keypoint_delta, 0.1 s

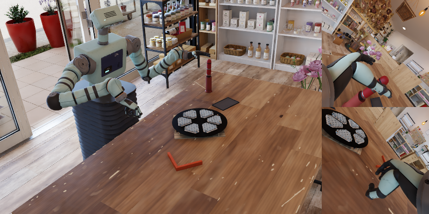R -199 860 1467, 0 100 0, 89 0 -45, 18, tips 14 18 91, 14 60 92, 5 36 62. L 226 767 2059, 54 1 -84, -84 -6 -54, 81, tips 13 11 103, 18 -89 104, 4 -90 105. Base. Camera 1007, -3 48 88, 100 7 0

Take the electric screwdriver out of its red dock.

R500500500496500502504500498t500500500m500500500 L497544503502498499501498501t500500500i499501500m500500499 B500500500
